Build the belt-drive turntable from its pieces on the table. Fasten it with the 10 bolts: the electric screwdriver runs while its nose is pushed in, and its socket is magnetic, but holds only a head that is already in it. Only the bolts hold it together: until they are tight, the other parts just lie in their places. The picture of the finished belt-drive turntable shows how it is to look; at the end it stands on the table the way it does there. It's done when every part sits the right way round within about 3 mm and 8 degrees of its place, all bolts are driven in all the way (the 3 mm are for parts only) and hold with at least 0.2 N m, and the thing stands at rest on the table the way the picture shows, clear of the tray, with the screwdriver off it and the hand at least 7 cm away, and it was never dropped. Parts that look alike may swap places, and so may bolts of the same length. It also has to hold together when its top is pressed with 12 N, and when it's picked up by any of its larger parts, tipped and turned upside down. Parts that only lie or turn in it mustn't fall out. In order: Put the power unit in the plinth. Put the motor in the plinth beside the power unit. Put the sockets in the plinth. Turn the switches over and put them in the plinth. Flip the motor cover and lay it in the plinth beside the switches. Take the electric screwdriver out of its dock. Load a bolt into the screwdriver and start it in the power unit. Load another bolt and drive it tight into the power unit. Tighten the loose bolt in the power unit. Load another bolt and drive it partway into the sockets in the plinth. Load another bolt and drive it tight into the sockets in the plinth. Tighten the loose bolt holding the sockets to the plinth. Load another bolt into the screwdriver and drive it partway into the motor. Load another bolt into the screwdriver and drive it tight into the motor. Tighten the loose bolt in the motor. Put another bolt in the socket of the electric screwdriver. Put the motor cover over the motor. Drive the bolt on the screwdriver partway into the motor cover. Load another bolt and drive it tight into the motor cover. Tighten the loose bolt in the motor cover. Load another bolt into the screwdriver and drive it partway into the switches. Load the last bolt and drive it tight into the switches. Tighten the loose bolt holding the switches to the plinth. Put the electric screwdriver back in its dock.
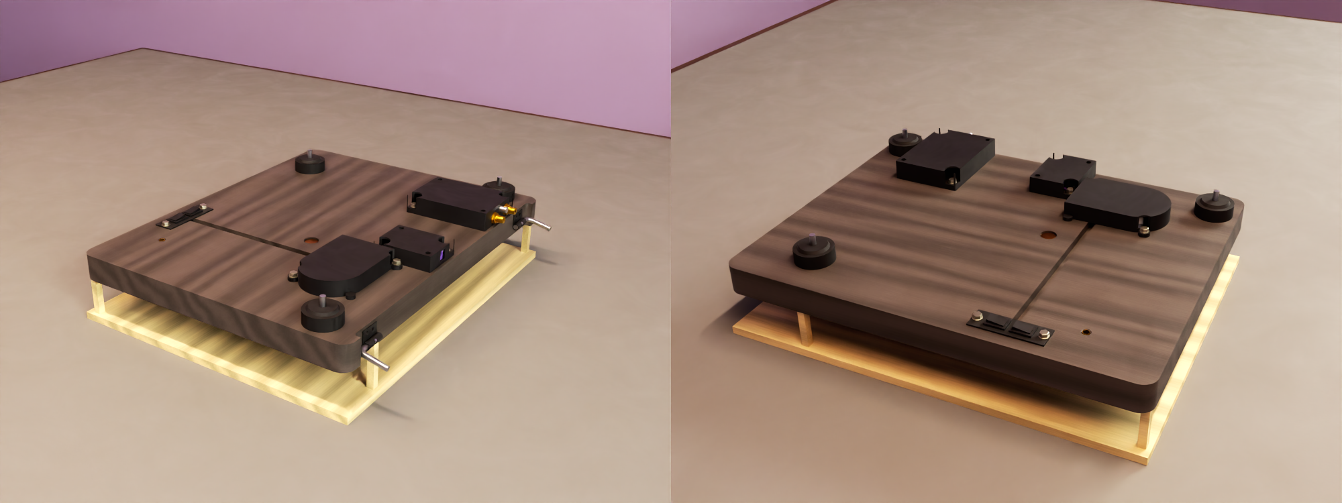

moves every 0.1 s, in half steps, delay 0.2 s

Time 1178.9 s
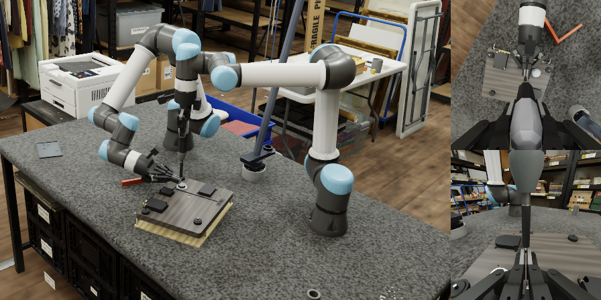C526 R474730643595522477477499403002 L477680643500600500513500599033

hold
hold
hold
hold
hold
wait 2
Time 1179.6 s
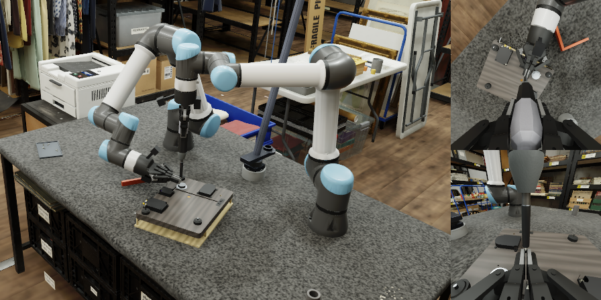C526 R474730643595522477477499403001 L477680643500600500492500600032

hold
hold
hold
hold
hold
hold
hold
hold
hold
hold
L500502500502500501500
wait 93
L497500500502508501500
L497500500502520501500
L499500502502528501500
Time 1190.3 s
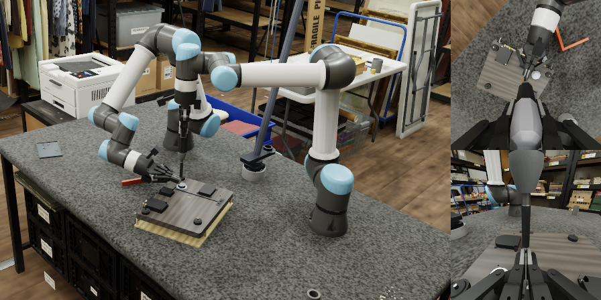C526 R474730643595522477477499403001 L477680643500600500492500600032

L502500504502530501500
L503500503502530501500
L503500500502530501500
L501500498503530500500
L498500499503530500500
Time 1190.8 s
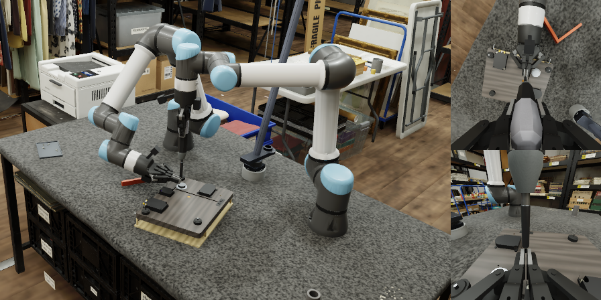C526 R474730643595522477477499403002 L477680643500600500517500599032

L497500500500530500500
L496500502500532500500
L499500502502530501500
L502500501502530501500
L502500501502530501500
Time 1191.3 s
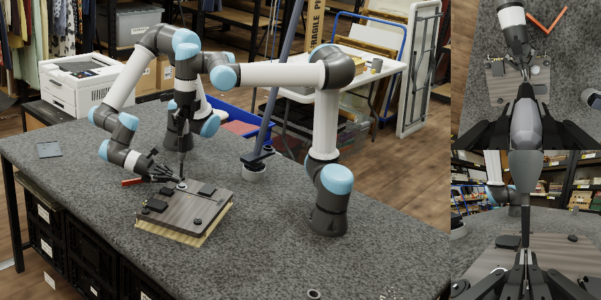C526 R474729643595522477477499403002 L477680643501600500545500589032

L502500501502530501500
L501500498502530501500
L498500499503530500500
L497500500503530500500
L499500502502530501500
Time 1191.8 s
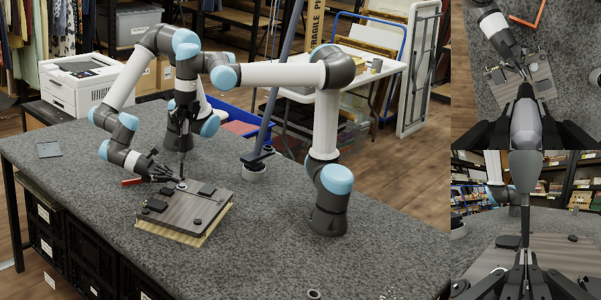C526 R474730643595522477477499403002 L477680643501600499569500572032

L500500503502530501500
L502500501502530501500
L502500501502532501500
L500500500503530500500
L500500500503514500500
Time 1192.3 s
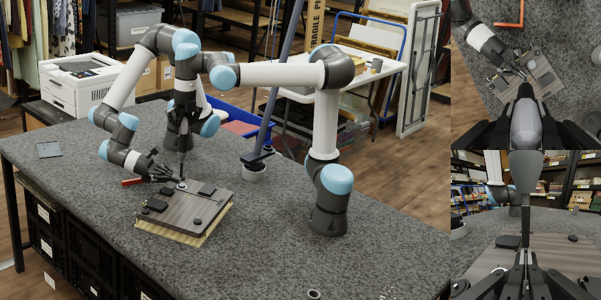C526 R474729643595522477477499403002 L477680643501600499587499549032

L500500500503492500500
L500500500502486501500
hold
hold
hold
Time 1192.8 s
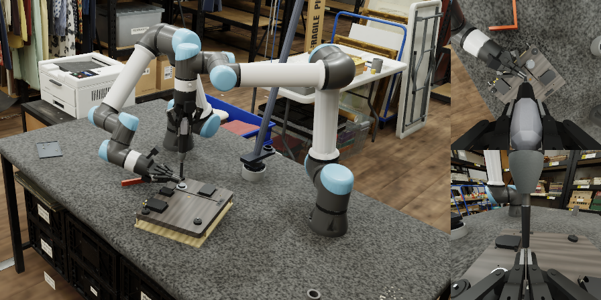C526 R474730643595522477477499403001 L477680643501600499591499542032

hold
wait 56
L499496502
L500492503
L500488500
L500484500500496500500
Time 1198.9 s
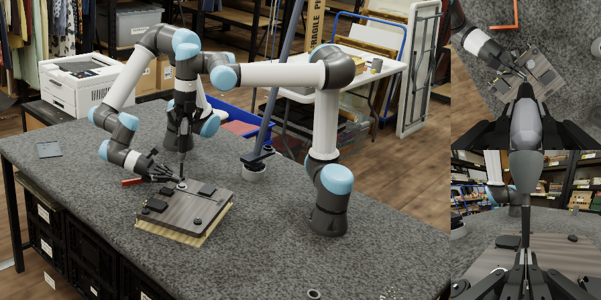C526 R474729643595522477477499403001 L477680643501600499590499543032

L500484500500464500500
L500484500500428500500
L498486499500412500500
R501502498 L498488499501412498500
L500490500501410498500
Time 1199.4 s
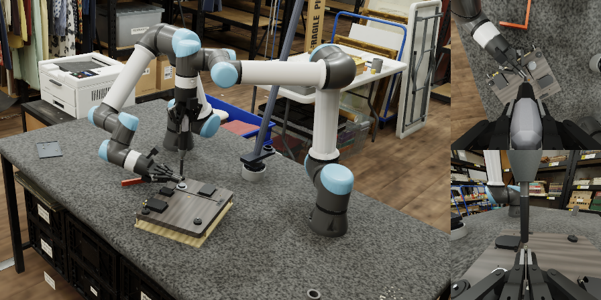C526 R474729643595522477477499403001 L477677643500600500575500567033

R500500500 L500490500500410500500
L500490500500410500500
L498490499500408500500
L498488499500408500500
L500488500500410500500
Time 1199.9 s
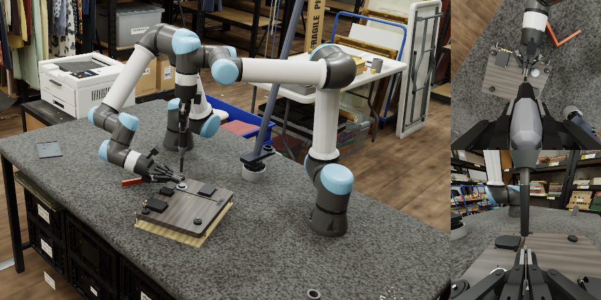C526 R474730643595522477477499403001 L477675643500600501498499600033

L503488500500410500500
L501488498500410500500
L501490498500410500500
L501492498500412500500
L500494500500444500500
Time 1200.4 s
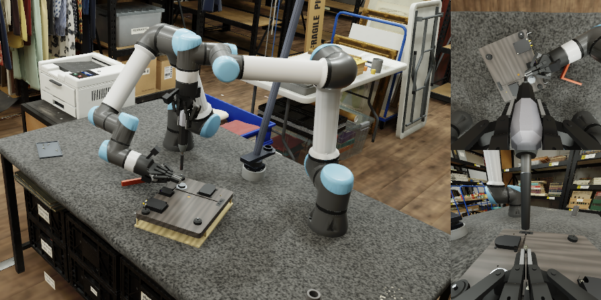C526 R474730643595522477477499403001 L477672642499600500427499569033

hold
L500498500500498500500
hold
hold
hold
hold
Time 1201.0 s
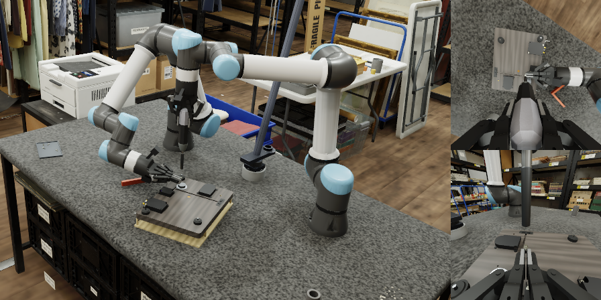C526 R474730643595522477477499403001 L477671642499600500403499524032

L500498500500498500500
hold
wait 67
R500500500500500497500
R500500500500500494500
R502502501498500490500
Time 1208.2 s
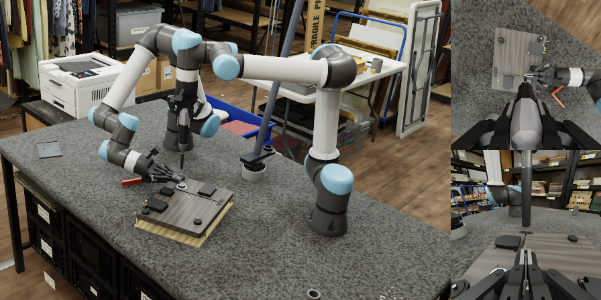C526 R474730643595522477477499403001 L477671642499600500403499523032

R503502500496500486500
R501502498496500486500
R500500500498500487500
R500500500496500489500
R501502498497500492500
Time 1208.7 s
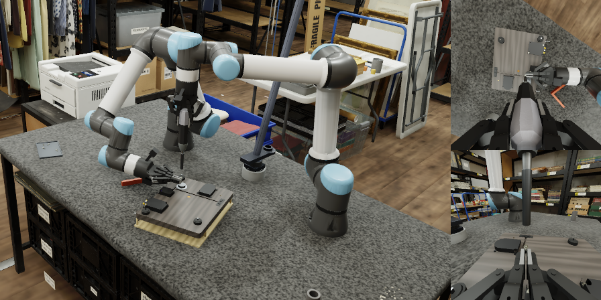C526 R475730643596513476476499403002 L477671642499600500403499523032

hold
hold
hold
hold
hold
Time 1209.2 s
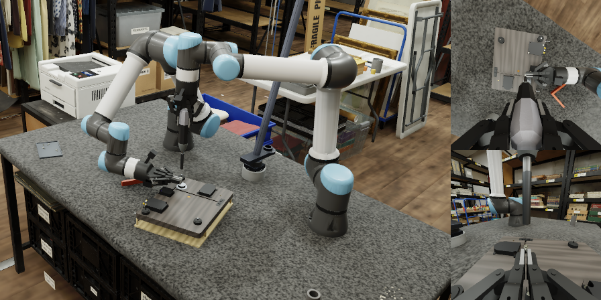C526 R475730642597507476476498403002 L477671642499600500403499523032

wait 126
L500508500
L500524500
L500530500
L499524502
L500518503
L500512503
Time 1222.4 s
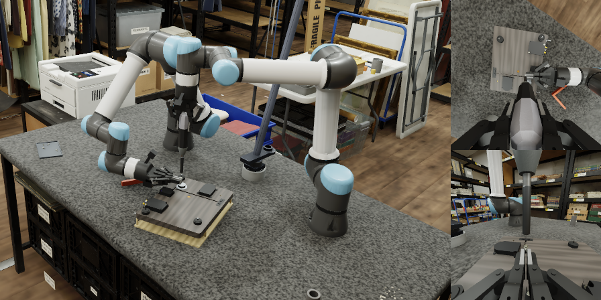C526 R475730643597507476476498403002 L477676642499600500403499523032

R500498500 L502506501
hold
L500500500
L500500500
L500500500
